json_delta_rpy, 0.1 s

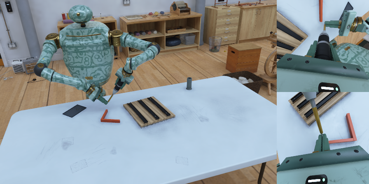R 400 154 81, 6 72 -69, 100 -9 -1, 2. L 404 259 210, -30 -47 -83, -33 -77 55, 37. Base. Camera 1844 425 893, -89 -2 -46, 0 100 -5

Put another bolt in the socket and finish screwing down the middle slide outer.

{"right": {"grip": 0.00}, "left": {"position": {"x": -0.8, "y": 0.1, "z": 0.1}, "rotation": {"roll": -0.2, "pitch": -2.3, "yaw": -3.5}, "grip": 0.25}}
